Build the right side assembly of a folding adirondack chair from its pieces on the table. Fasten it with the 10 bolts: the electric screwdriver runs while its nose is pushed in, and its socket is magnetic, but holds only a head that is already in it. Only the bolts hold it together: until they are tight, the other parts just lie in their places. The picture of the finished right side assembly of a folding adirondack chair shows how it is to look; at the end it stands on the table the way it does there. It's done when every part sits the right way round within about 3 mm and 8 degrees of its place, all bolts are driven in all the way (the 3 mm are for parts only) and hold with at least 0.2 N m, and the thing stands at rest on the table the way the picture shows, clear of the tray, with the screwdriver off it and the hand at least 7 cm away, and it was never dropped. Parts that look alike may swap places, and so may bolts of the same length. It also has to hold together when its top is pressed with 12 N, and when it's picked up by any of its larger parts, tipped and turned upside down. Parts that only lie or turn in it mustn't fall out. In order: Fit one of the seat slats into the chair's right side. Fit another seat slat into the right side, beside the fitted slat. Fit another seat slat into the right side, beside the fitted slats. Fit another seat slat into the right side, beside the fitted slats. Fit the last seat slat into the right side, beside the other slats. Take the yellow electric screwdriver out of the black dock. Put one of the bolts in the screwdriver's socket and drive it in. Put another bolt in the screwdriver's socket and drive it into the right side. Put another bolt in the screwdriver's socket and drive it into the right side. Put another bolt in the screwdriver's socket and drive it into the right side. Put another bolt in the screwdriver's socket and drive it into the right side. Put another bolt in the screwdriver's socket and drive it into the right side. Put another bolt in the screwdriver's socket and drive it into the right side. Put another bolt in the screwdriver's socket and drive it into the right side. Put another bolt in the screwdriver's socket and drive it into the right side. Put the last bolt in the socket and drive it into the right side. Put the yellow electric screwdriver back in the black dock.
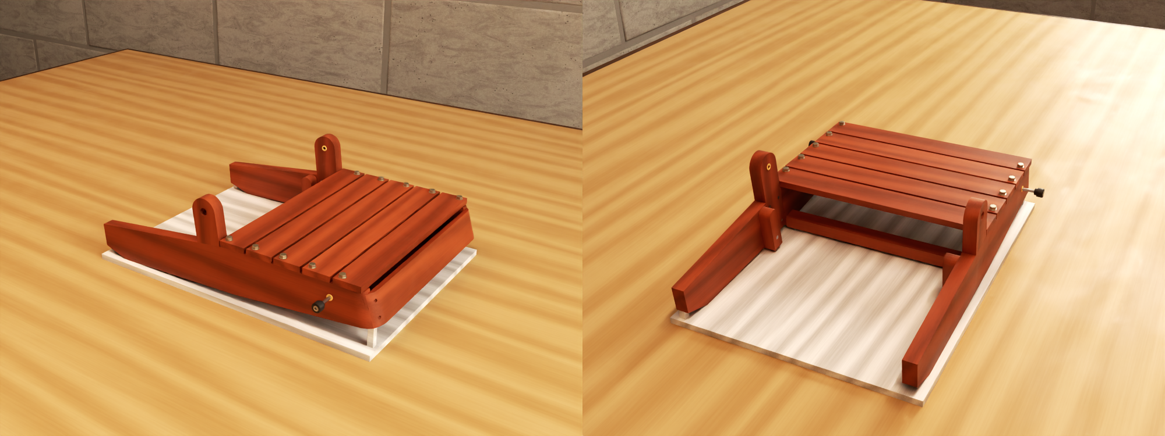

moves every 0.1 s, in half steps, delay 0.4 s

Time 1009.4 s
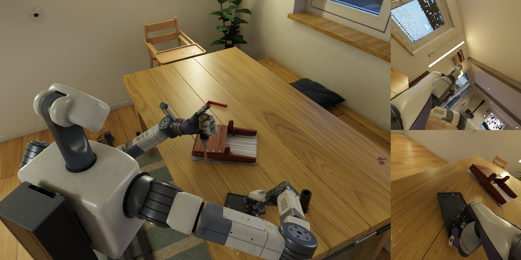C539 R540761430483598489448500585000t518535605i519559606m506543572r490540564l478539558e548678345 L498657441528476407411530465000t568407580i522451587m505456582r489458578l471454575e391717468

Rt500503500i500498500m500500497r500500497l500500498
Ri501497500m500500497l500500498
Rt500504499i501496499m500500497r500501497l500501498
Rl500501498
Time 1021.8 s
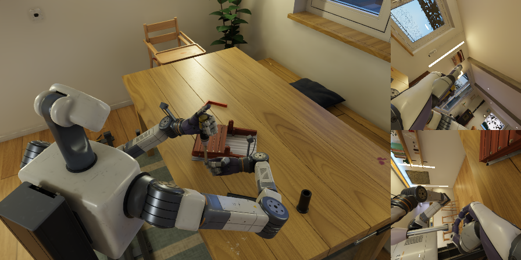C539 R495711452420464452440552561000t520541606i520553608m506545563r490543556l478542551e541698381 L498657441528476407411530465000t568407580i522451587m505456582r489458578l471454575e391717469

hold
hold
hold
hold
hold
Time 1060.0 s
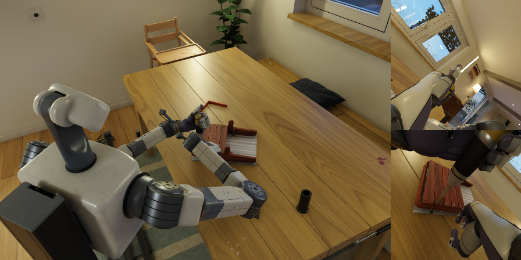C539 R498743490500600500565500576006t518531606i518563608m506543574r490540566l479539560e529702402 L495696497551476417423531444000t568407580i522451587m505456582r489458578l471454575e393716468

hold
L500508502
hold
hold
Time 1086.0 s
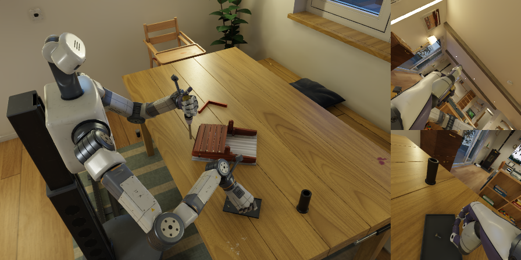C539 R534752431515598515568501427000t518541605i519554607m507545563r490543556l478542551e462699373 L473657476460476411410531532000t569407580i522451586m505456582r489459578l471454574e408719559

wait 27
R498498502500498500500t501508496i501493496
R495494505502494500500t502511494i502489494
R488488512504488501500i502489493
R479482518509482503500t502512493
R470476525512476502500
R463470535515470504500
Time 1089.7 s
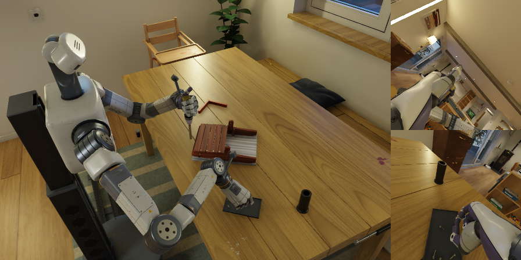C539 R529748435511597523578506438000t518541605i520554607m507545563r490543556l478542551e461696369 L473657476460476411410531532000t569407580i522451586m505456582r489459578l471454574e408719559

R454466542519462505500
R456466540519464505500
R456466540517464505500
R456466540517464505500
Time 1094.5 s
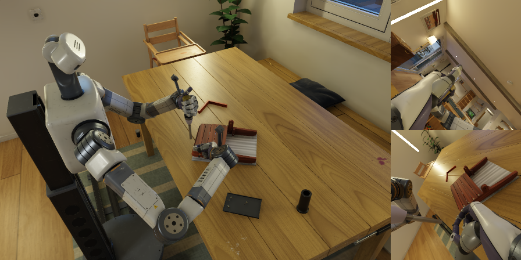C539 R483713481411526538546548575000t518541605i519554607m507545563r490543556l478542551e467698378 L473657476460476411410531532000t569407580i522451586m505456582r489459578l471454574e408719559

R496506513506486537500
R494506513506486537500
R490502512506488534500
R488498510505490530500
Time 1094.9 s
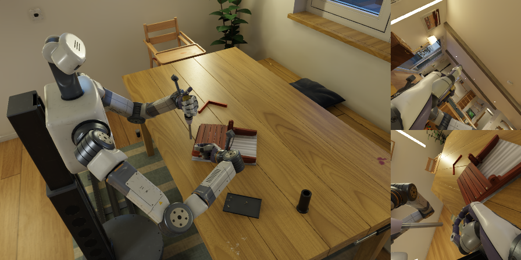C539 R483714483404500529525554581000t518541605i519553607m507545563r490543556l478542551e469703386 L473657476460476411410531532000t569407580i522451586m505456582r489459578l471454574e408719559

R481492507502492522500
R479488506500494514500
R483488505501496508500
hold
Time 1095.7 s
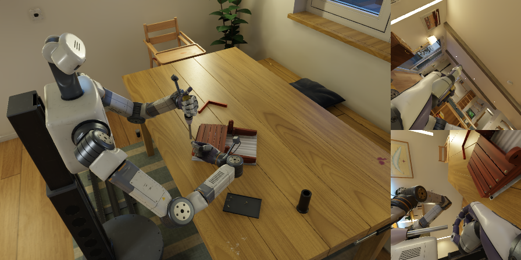C539 R478711487408464516494552585000t518541605i519553607m507545563r490543556l478542551e468710397 L473657476460476411410531532000t569407580i522451586m505456582r489459578l471454574e408719559

hold
hold
hold
hold
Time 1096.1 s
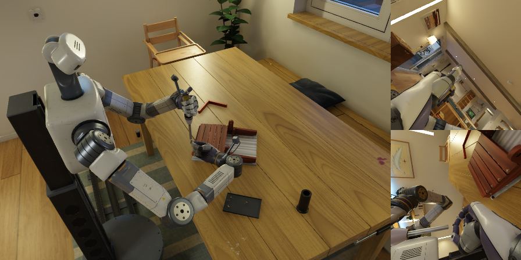C539 R478711487408464515494552585000t518541605i519553607m507545563r490543556l478542551e468710397 L473657476460476411410531532000t569407580i522451586m505456582r489459578l471454574e408719559

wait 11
R500498500
R500494498504500499500
R502490498506500499500
R500490498506500499500
R500490500
R500492500
R500494500
R500494500
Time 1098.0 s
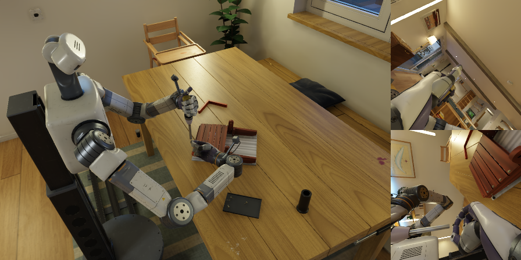C539 R478710487408464515494550586000t518541605i519553607m507545563r490543556l478542551e468711397 L473657476460476411410531532000t569407580i522451586m505456582r489459578l471454574e408719559

hold
R500496500
hold
hold
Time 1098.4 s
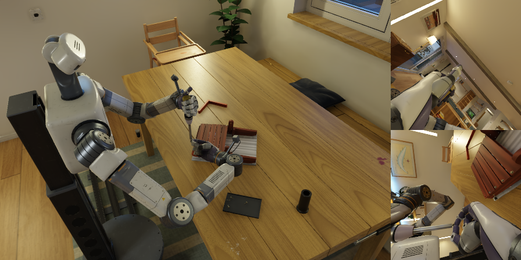C539 R478709487408464514494549587000t518541605i519554607m507545563r490543556l478542551e468710397 L473657476460476411410531532000t569407580i522451586m505456582r489459578l471454574e408719559

hold
hold
hold
R498498500504500497500
R498500500513500494500
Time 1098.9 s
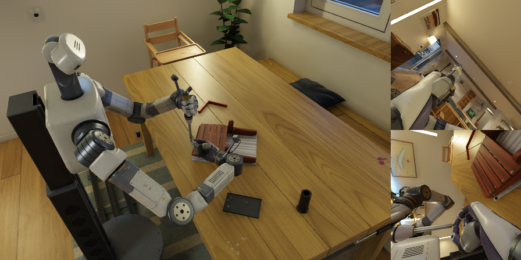C539 R478708487408464514494549587000t518541605i519554607m507545563r490543556l478542551e468710397 L473657476460477411410531532000t569407580i522451586m505456582r489459578l471454574e408719560

R498502500523500492500
R500502500531502491500
R500502500533502490500
R500502502533500488500
R500500502531500489500
R500500502531500491500
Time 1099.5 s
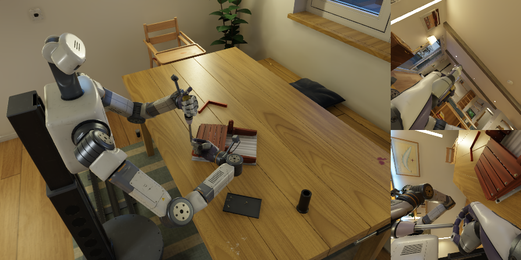C539 R478709486407466511495542590000t518541605i519554607m507545563r490543556l478542551e468712398 L473657476460476411410531532000t569407580i522451586m505456582r489459578l471454574e408719559

R500500500529500491500
R500500502519500495500
hold
hold
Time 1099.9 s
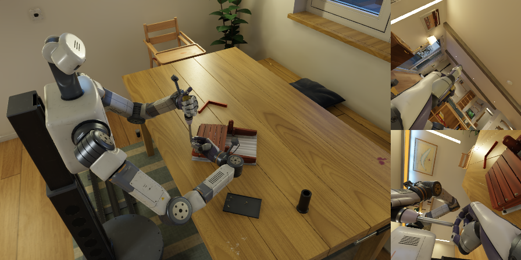C539 R478709487405471505498522598000t518541605i519554607m507545563r490543556l478542551e466715403 L473657476460476411410531532000t569407580i522451586m505456582r489459578l471454574e408720559

hold
hold
hold
R500498500504500497500
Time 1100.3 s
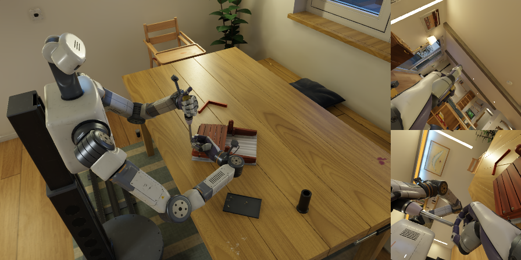C539 R478709487403474501499508600000t518541605i519554607m507545563r490543556l478542551e465716406 L473657476460476412410531532000t569407580i522451586m505456582r489459578l471454574e408720559

R500498502515500493500
R501498506523500492500
R501498506523500494500
R501498504517500495500e502498514
hold
R500498500
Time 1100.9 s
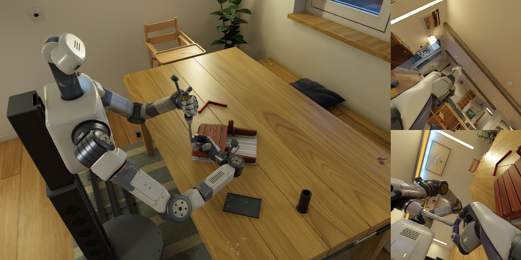C539 R478709487403476500499504600000t518541605i519554607m507545563r490543556l478542551e465717407 L473657476460476411410531532000t569407580i522451586m505456582r489459578l471454574e408720559

R500500500
R500500502
hold
hold
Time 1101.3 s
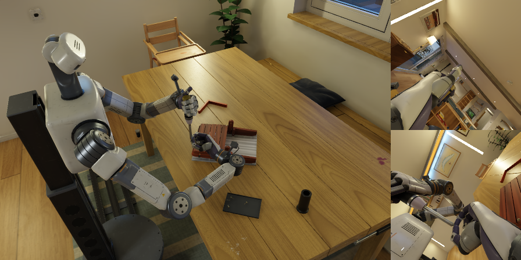C539 R478709488402479497499492600000t518541605i519554607m507545563r490543556l478542551e466717410 L473657476460476411410531532000t569407580i522451586m505456582r489459578l471454574e408719559

Ll500501499
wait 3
R500500500
Ll500501498
R500502500
hold
hold
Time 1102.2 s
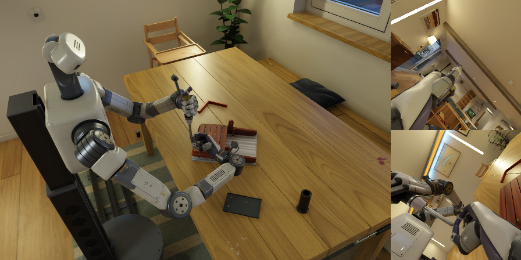C539 R478709488402479497499492600000t518541605i519554607m507545563r490543556l478542551e466717410 L473657476460476411410531532000t569407580i522451586m505456582r489459578l471455574e408719559

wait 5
R498500498
hold
hold
R500500500
hold
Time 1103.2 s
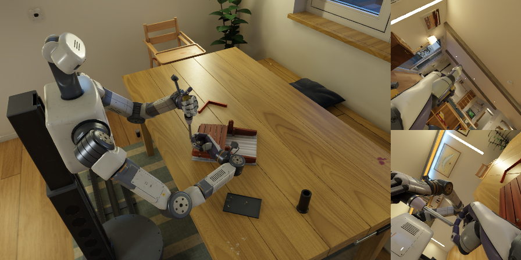C539 R479710488402479497499492600000t518541605i519554607m507545563r490543556l478542551e466717411 L473657476460476411410531532000t569407580i522451586m505456582r489459578l471455574e408719559

hold
hold
hold
hold
R500502500
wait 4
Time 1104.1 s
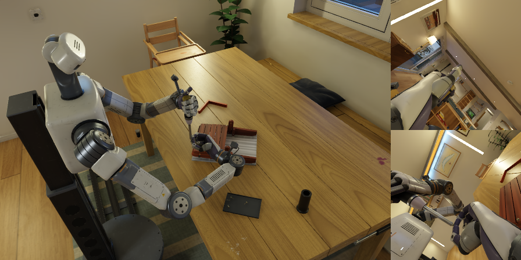C539 R478710488402479497499492600000t518541605i519554607m507545563r490543556l478542551e466717410 L473657476461476411410531532000t569407580i522451586m505456582r489459578l471455574e408719559

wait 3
R500502500
R500504500
R500506500
R500506500
R500506500
R500506500
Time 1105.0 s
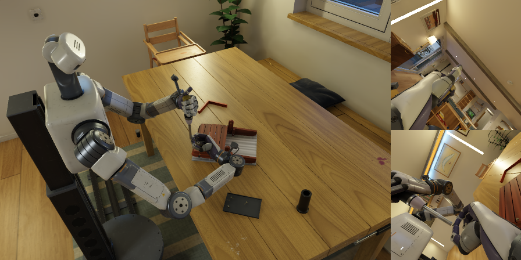C539 R478710488402479497499492600000t518541605i519554607m507545563r490543556l478542551e466717410 L473657476460476411410531532000t569407580i522451586m505456582r489459578l471455574e408719559

hold
hold
hold
hold
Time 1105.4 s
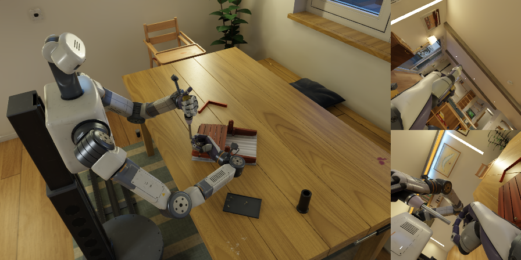C539 R478711488402479497499492600000t518541605i519554607m507545563r490543556l478542551e466717411 L473657476460476411410531532000t569407580i522451586m505456582r489459578l471455574e408719559

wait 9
R498500500496500501500
R498500500492500503500
R500500498485500505500
R500500498479500508500
R497500496471500509500
R497500496467500510500
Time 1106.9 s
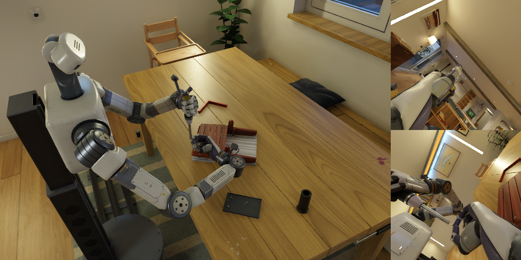C539 R478712488402479497499493600000t518541605i519554607m507545563r490543556l478542551e465717411 L473657476460476411410531532000t569407580i522451586m505456582r489459578l471455574e408719559

R497498496465500510500
R499500496464500512500
R499500496464500512500
R499500496464500512500
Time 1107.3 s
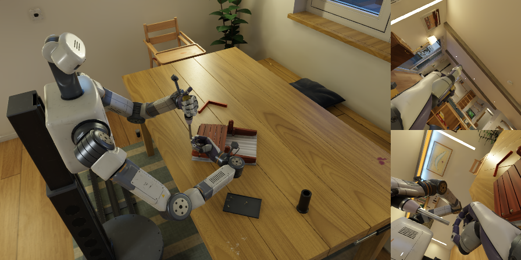C539 R478712487403474501499507600000t518541605i519554607m507545563r490543556l478542551e466716407 L473657476461476411410531532000t569407580i522451586m505456582r489459578l471455574e408719559

R497498496467502510500
R498498498471500509500
R500498498483500505500
R500500500492500503500
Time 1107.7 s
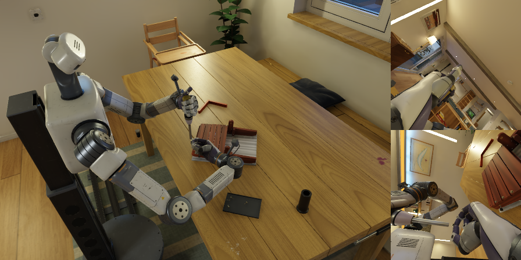C539 R478711487406468508497531595000t518541605i519554607m507545563r490543556l478542551e466714402 L473657476461476411410531532000t569407580i522451586m505456582r489459578l471455574e408719559

R500500500498500500500
hold
hold
hold
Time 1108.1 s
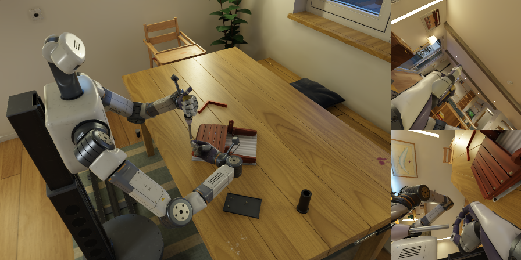C539 R478711487408464514495548587000t518541605i519554607m507545563r490543556l478542551e467711398 L473657476460476411410531532000t569407580i522451586m505456582r489459578l471455574e408719559

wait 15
R498498498
R498494498502500500500
R500492500
R500492500
R500492500
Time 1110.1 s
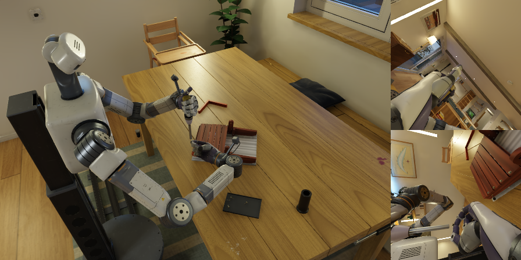C539 R478711487408464515495549587000t518541605i519554607m507545563r490543556l478542551e468711398 L473657476460476411410531532000t569407580i522451586m505456582r489459578l471455574e408719559

hold
R500494500
R500494498
hold
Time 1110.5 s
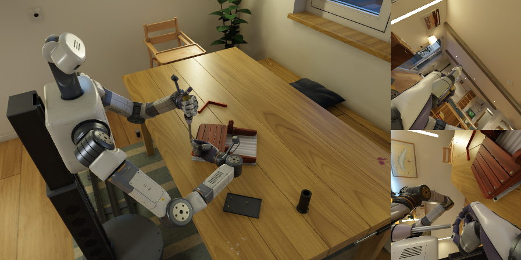C539 R478710487408464514495548587000t518541605i519554607m507545563r490543556l478542551e468711397 L473657476460476411410531532000t569407580i522451586m505456582r489459578l471455574e408719559

hold
hold
hold
hold
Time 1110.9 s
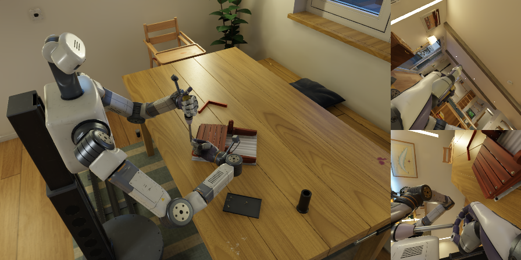C539 R478708487408464514495548587000t518541605i519554607m507545563r490543556l478542551e468711397 L473657476460476411410531532000t569407580i522451586m505456582r489459578l471455574e408719559

hold
R500500500504500499500
R500500502513500496500
R500500502525500492500
R500498502531500491500e496510515
R500498500531502491500
R500498500531502489500
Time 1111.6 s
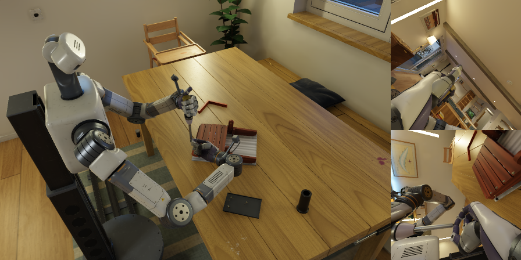C539 R478708486408464514495547588000t518541605i519554607m507545563r490543556l478542551e468711397 L473657476460476411410531532000t569407580i522451586m505456582r489459578l471455574e408719559

R500500500533500488500
R498500502533500490500
R498498502529500491500
R498498500517500495500
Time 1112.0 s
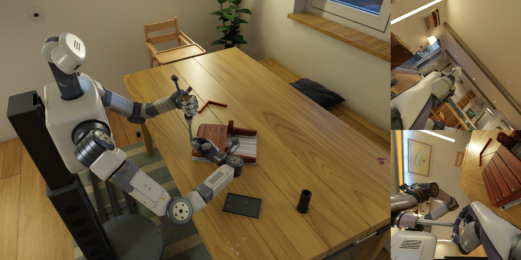C539 R478709486406468508498529596000t518541605i519554607m507545563r490543556l478542551e467713400 L473657476460476411410531532000t569407580i522451586m505456582r489459578l471455574e408719559

R500498498508500497500
hold
hold
hold
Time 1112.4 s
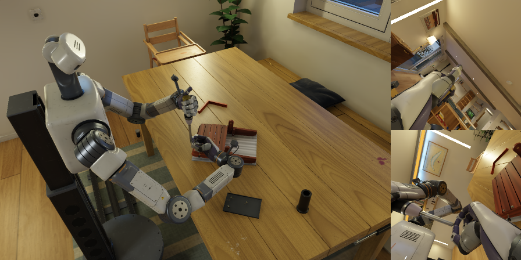C539 R478709487404474502499509600000t518541605i519554607m507545563r490543556l478542551e466716405 L473657476460476412410531532000t569407580i522451586m505456582r489459578l471455574e408719559

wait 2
R498498498500508500500
R498498498500522500500
R497498496500536500500
R497496496500542500500
